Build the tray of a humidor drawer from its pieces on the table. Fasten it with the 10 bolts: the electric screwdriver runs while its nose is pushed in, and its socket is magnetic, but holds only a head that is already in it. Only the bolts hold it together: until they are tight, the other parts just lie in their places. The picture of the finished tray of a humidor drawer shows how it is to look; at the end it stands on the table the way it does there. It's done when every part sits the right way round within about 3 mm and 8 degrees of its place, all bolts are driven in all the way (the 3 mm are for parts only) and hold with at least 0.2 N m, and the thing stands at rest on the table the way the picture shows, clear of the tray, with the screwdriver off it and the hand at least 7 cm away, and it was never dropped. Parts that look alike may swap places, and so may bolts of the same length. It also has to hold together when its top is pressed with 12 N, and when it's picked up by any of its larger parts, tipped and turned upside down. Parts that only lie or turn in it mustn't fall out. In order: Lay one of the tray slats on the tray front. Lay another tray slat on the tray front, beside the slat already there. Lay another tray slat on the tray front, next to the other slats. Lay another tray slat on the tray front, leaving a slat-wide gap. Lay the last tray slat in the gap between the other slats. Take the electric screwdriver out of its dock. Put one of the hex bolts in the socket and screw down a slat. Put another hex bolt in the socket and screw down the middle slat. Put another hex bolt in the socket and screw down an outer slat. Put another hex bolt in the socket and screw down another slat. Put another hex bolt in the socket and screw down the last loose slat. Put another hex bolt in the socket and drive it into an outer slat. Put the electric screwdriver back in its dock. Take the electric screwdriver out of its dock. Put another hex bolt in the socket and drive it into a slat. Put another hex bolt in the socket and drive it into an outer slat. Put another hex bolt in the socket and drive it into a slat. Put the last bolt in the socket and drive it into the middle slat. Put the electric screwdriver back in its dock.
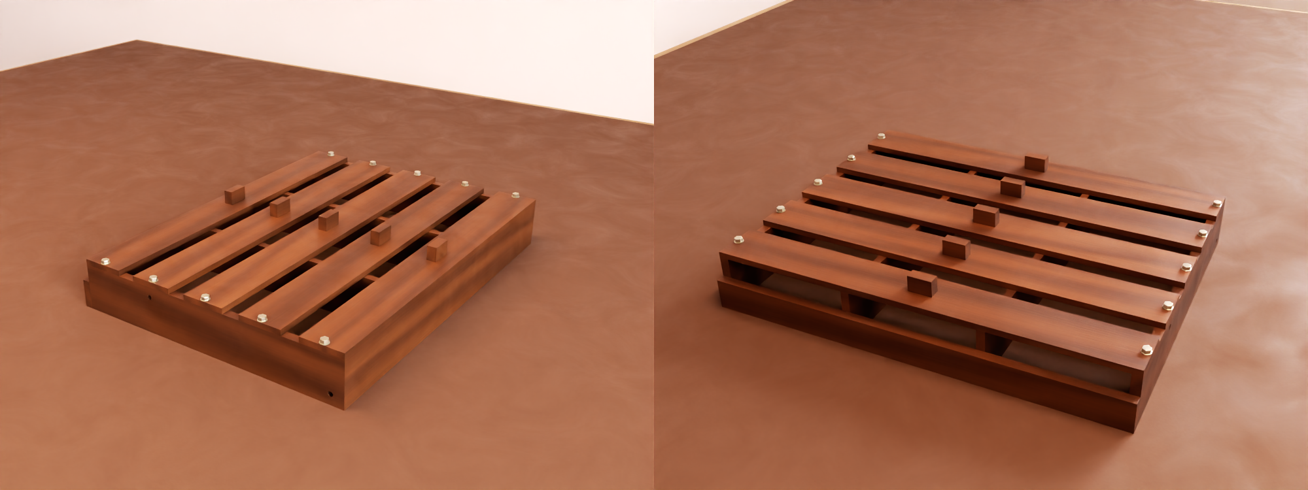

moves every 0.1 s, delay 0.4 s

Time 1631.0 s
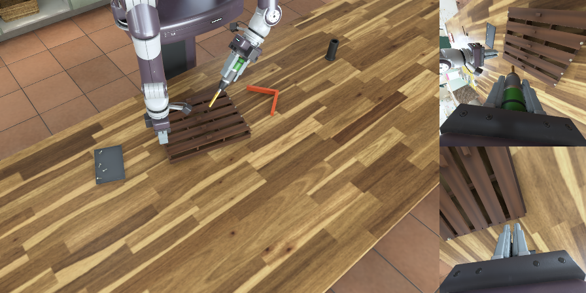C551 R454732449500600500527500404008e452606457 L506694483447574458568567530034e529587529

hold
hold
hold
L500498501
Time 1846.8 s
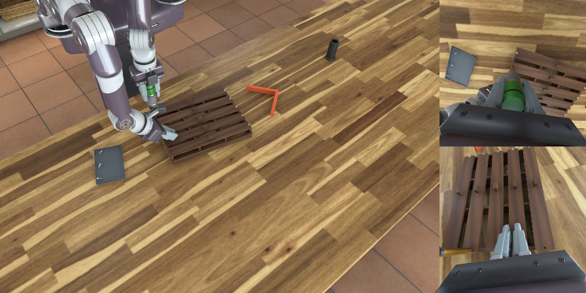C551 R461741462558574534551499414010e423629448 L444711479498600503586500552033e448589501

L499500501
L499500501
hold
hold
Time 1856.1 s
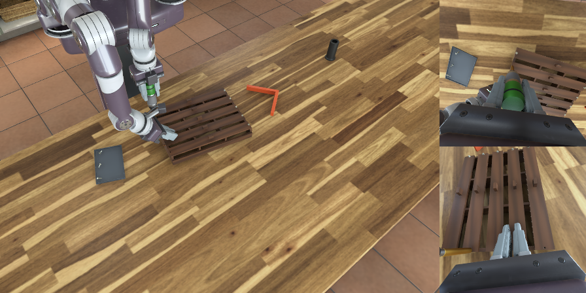C551 R461741462558574534551499414010e423629448 L443711479498600503586500552033e448588502

hold
hold
hold
hold
hold
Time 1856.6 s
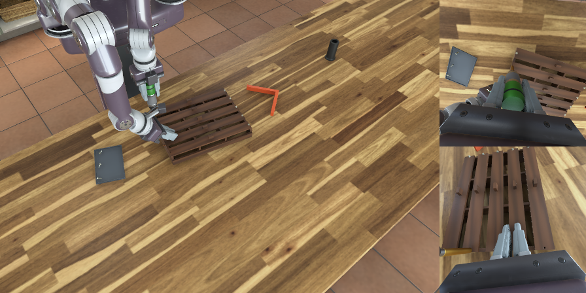C551 R461741462558574534551499414010e423629448 L443711479498600503585500552033e449588502

hold
hold
hold
hold
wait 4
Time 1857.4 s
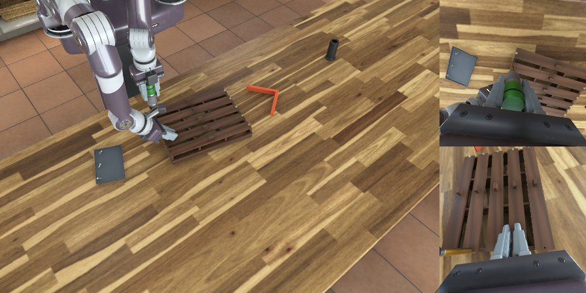C551 R461741462558574534551499414010e423629448 L443711480498600503586500552033e448588502

hold
hold
hold
hold
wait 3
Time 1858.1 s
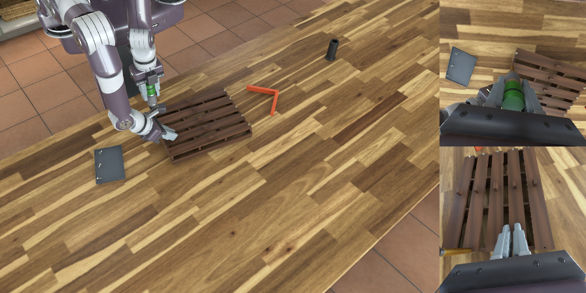C551 R461741462558574534551499414010e423629448 L443711480498600503586500552033e449588502

hold
hold
hold
hold
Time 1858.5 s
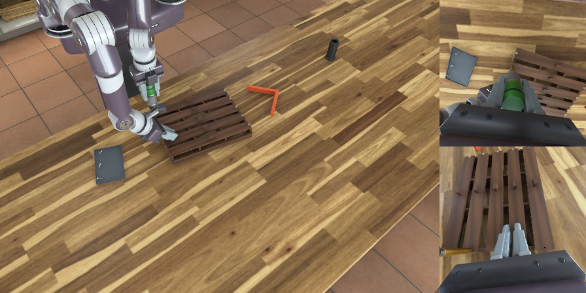C551 R461741462558574534551499414010e423629448 L443711479498600503586500552033e448588502

hold
hold
hold
hold
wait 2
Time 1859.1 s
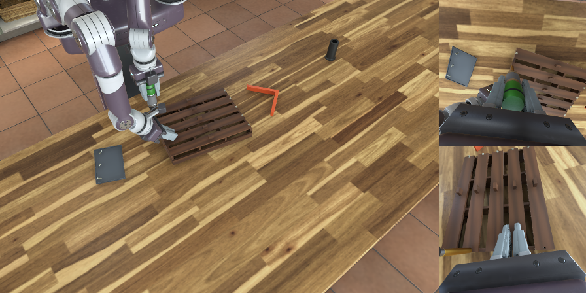C551 R461741462558574534551499414010e423629448 L443711480498600503586500552033e449588502

hold
hold
hold
hold
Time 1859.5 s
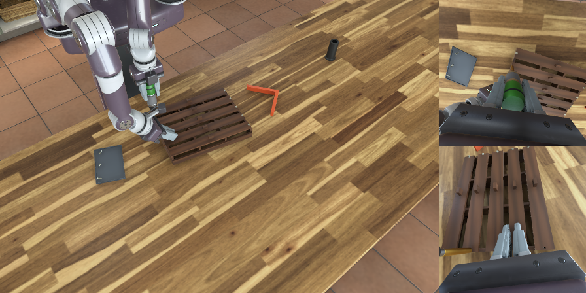C551 R461741462558574534551499414010e423629448 L443711479498600503586500552033e448588502

hold
hold
hold
hold
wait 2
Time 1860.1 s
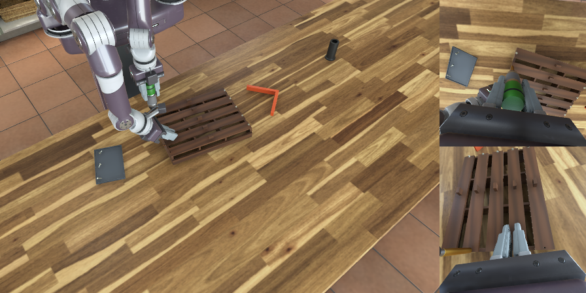C551 R461741462558574534551499414010e423629448 L443711480498600503586500552033e448588502

L499501500
L499497501
L499494501
L499496501
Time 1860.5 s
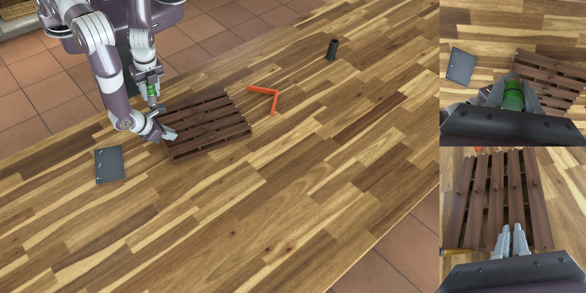C551 R461741462558574534551499414010e423629448 L443711480498600503586500552033e448588502

hold
hold
hold
hold
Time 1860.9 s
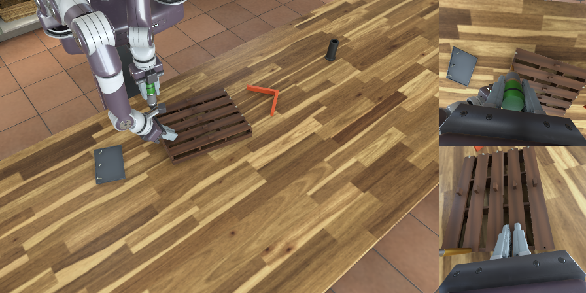C551 R461741462558574534551499414010e423629448 L443709480498600503586500552033e449587503

hold
hold
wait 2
L500498500
hold
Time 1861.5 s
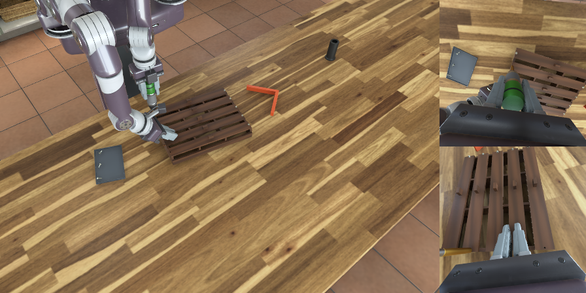C551 R461741462558574534551499414010e423629448 L443709480498600503586500552033e448587503

hold
hold
hold
hold
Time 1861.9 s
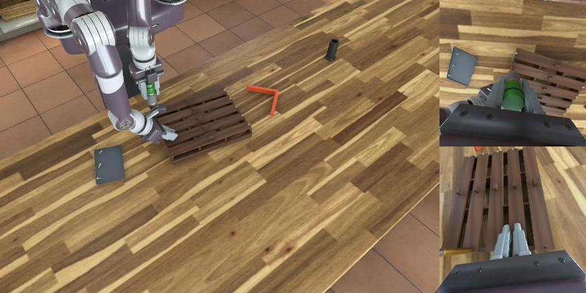C551 R461741462558574534551499414010e423629448 L443709480498600503586500552033e449587503

hold
hold
hold
hold
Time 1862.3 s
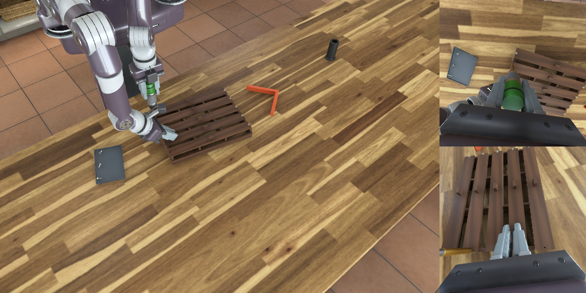C551 R461741462558574534551499414010e423629448 L443709480498600503586500552033e449587503

hold
hold
hold
hold
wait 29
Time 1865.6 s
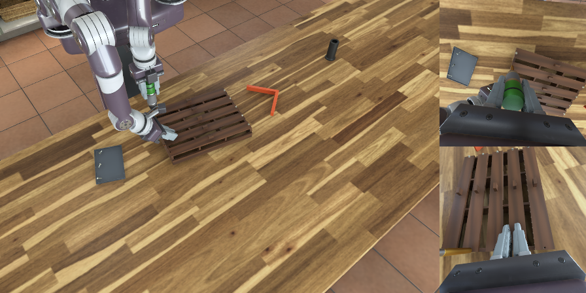C551 R461741462558574534551499414010e423629448 L443709480498600503585500552033e449587503

hold
hold
hold
hold
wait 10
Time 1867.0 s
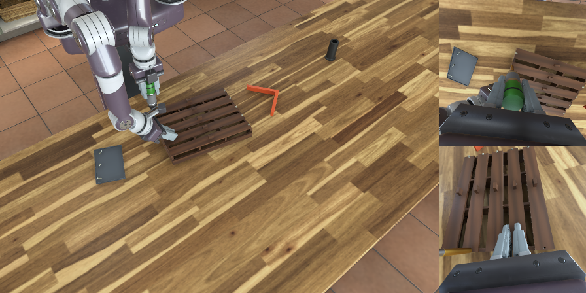C551 R461741462558574534551499414010e423629448 L443709480498600503585500552033e449587503

hold
hold
hold
hold
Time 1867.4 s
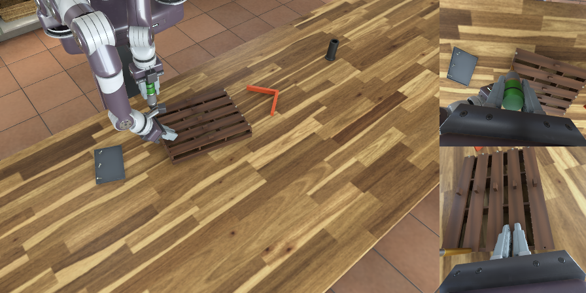C551 R461741462558574534551499414010e423629448 L443709480498600503586500552033e449587503

hold
hold
hold
hold
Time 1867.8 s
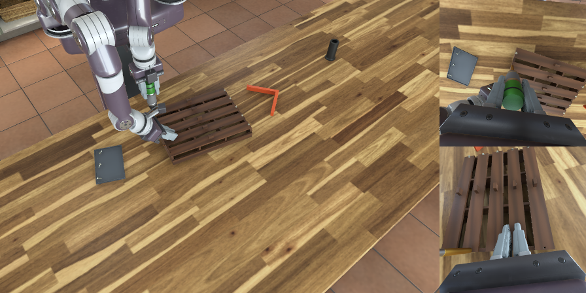C551 R461741462558574534551499414010e423629448 L443709480498600503586500552033e449587503

hold
hold
hold
hold
hold
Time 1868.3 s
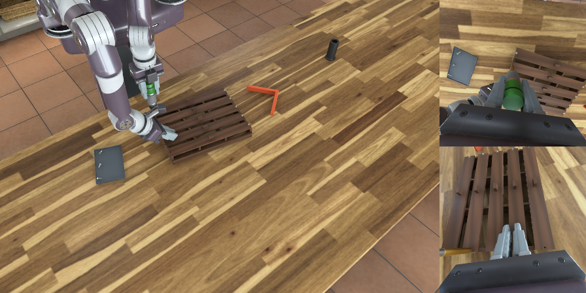C551 R461741462558574534551499414010e423629448 L443709480498600503586500552033e449587503

hold
hold
hold
hold
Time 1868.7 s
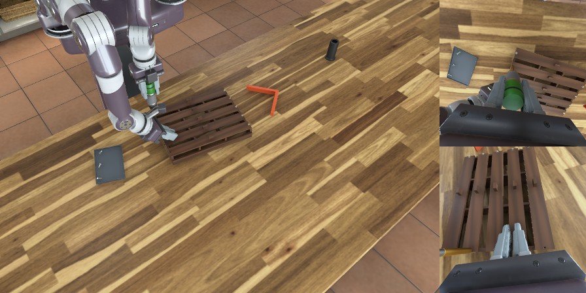C551 R461741462558574534551499414010e423629448 L443709480498600503586500552033e449587503

hold
hold
hold
hold
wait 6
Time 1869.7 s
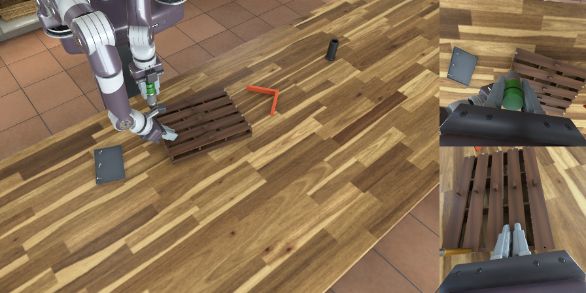C551 R461741462558574534551499414010e423629448 L443709480498600503586500552033e449587503

hold
hold
hold
hold
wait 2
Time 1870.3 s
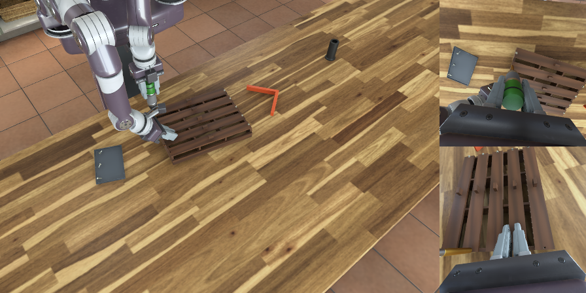C551 R461741462558574534551499414010e423629448 L443709480498600503585500552033e449587503

L499501501
hold
hold
hold
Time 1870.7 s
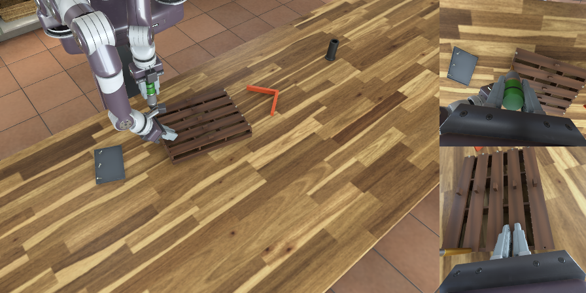C551 R461741462558574534551499414010e423629448 L443709479498600503586500552033e449587503

L499500501
L500498501
L500497501
L500496501
L499494501
